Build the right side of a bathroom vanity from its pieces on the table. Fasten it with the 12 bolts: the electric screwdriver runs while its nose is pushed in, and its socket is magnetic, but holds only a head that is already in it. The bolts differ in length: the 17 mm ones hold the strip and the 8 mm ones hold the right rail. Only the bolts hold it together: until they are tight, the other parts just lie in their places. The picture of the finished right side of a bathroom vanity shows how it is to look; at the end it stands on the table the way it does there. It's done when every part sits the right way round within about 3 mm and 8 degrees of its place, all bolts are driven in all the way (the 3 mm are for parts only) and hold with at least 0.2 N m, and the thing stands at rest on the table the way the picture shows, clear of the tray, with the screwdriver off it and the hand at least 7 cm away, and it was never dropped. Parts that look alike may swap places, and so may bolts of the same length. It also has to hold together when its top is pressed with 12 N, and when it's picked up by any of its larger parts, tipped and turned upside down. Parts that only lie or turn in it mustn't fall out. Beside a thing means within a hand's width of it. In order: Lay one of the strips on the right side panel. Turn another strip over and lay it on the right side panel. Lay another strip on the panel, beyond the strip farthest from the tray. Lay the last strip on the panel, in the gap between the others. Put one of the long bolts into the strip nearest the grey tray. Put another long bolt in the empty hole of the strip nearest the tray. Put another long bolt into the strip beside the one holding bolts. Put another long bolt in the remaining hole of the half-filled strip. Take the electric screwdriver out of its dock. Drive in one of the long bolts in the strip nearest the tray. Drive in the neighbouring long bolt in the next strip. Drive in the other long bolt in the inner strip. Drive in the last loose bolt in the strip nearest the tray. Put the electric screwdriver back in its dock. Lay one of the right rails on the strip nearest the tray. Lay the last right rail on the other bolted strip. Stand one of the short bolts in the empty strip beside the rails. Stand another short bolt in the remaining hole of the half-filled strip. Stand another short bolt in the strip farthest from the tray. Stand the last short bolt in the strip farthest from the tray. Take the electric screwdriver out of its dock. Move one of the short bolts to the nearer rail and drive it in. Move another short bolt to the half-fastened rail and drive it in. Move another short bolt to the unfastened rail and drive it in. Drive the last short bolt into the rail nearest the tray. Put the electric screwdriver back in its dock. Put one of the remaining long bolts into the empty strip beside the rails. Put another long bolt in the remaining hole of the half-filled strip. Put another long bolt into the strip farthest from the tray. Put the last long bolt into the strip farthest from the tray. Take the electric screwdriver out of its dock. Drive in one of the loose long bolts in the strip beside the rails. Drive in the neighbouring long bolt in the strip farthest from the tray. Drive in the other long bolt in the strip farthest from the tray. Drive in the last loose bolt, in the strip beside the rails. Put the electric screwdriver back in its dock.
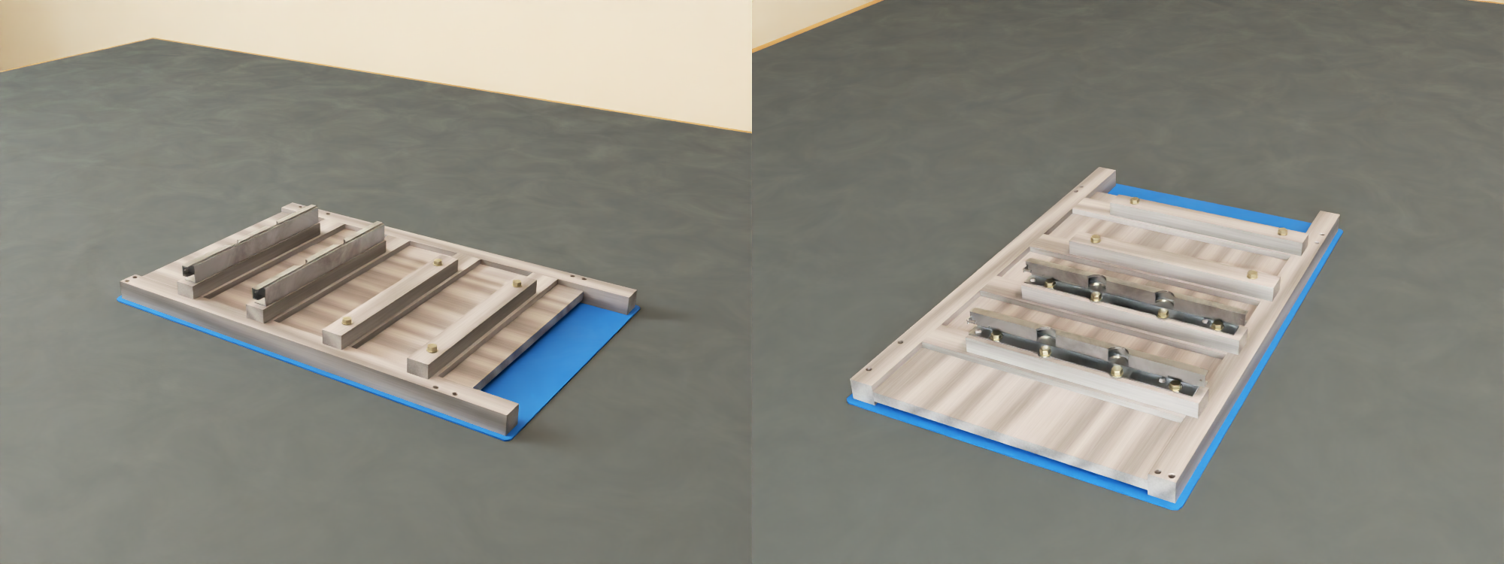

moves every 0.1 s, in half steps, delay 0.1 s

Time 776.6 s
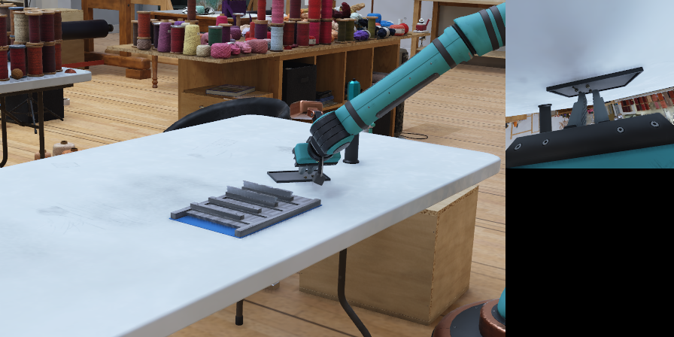C514 R536635784480560577403501474013

R502508498
R502508498
R502508498
hold
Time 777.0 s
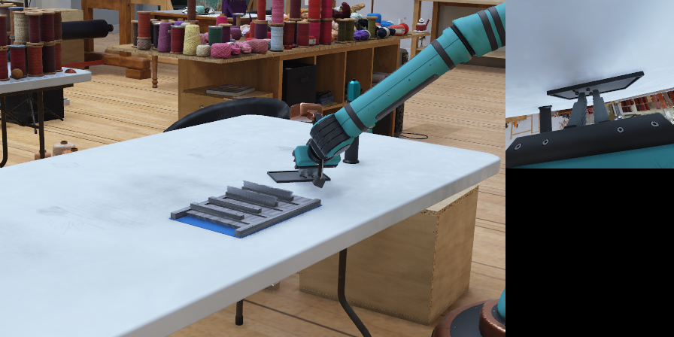C514 R536637783480560577403501474013

R502502500
hold
hold
R502498500500500500487
hold
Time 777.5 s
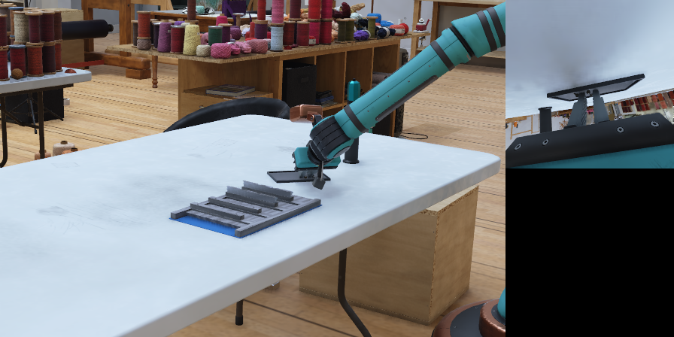C514 R536637783480560577403501474013

hold
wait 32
R502494500
R502478498498498500500
R497462490494494499500
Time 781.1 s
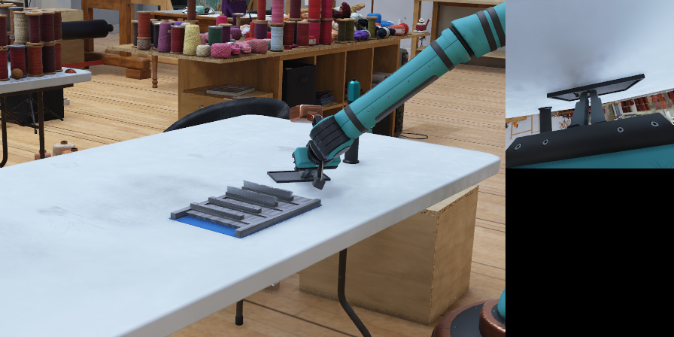C514 R536637783480560577403501474006

R485452465484478496500
R471452439475462492500
R458462413466444485500
R451472396460432480500
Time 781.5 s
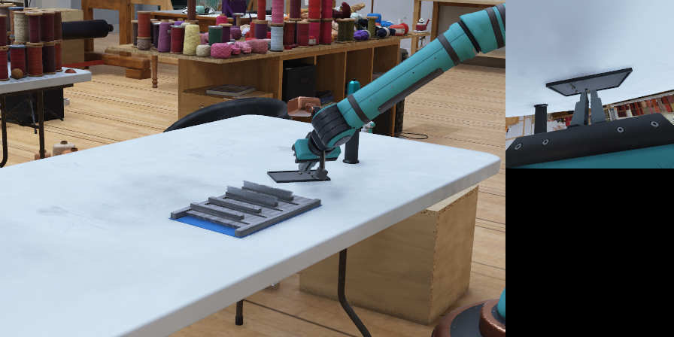C514 R534632779475566571406502466006

R448480387459426476500
R446482383461424474500
R449482381464424470500
R449482379464422466500
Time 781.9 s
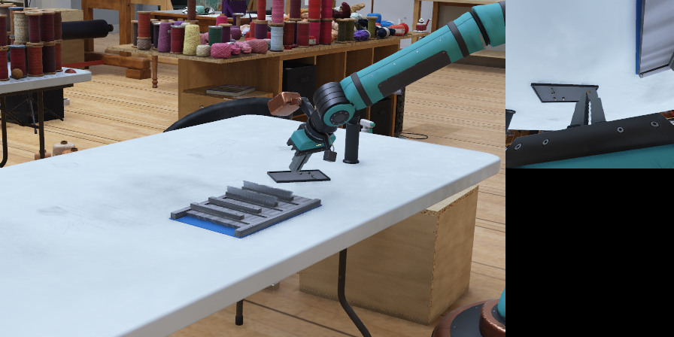C514 R527629763465582544425503434006

R453482378469422461500
R455484378472420457500
R457484378476420454500
R459484381481422453500
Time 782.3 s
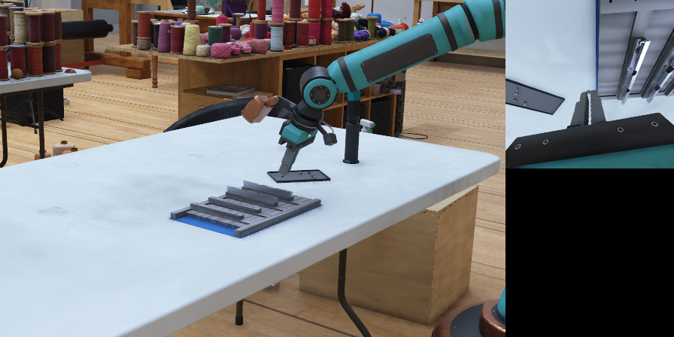C514 R520627744471594516458503409006

R463482383487422450500
R464480388493422448500
R465482392502422448500
R465484396508422449500
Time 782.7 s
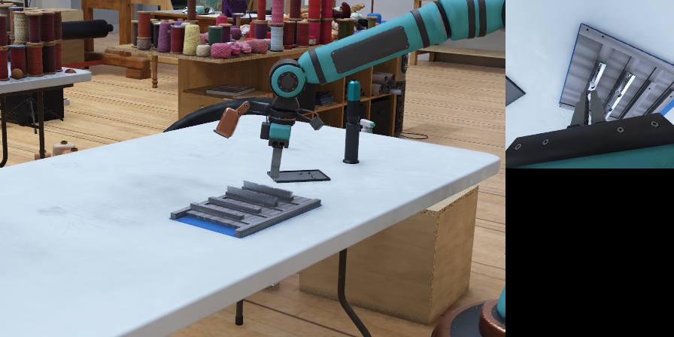C514 R513624726493600501500501400006

R464490398512424449500
R462494399515424452500
R460500403521424453500
R459504405525424455500
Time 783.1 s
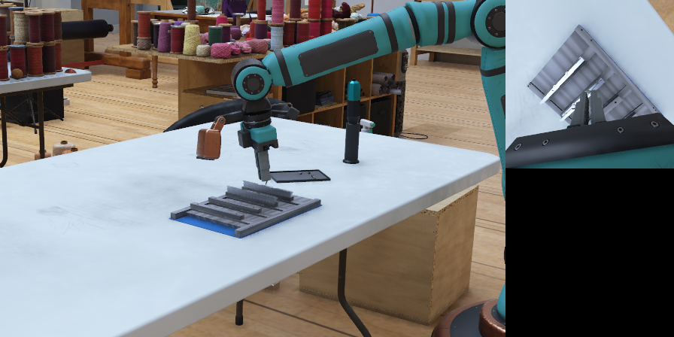C514 R508622710518598509541501409006

R462514414526430461500
R466524426525440469500
R477532448519458479500
R486534470
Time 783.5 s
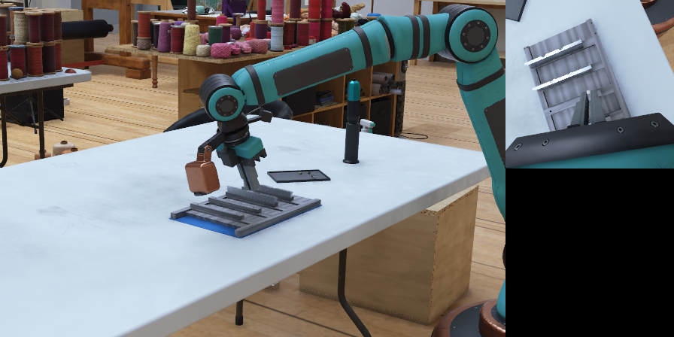C514 R501624696531590532573499431006

R496524487
R499514496
R502504500500498500500
R502500500
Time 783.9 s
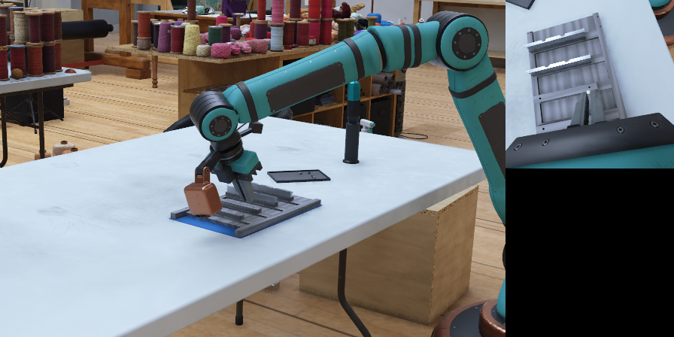C514 R500629692532586539579498439006

hold
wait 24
R504498503
R505500505
R509502507
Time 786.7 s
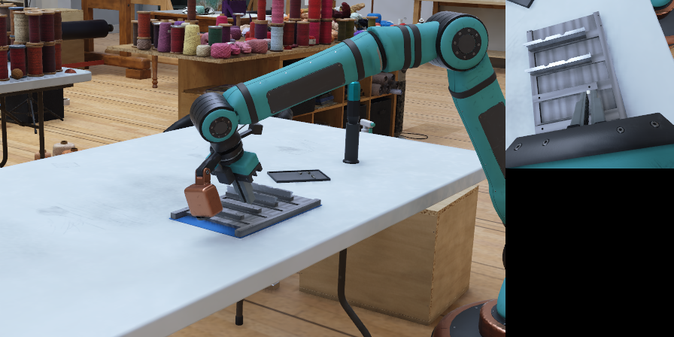C514 R500630693532586540579498439006

R511502510
R511504510
R511504510
R509504507
